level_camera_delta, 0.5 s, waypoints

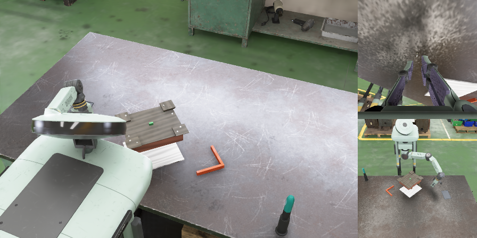R -443 1408 1389, 23 93 -30, 80 -1 60, 20. Base. Camera 1448, -1 69 73, 100 1 0

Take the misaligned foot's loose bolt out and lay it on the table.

R532431503515549488547
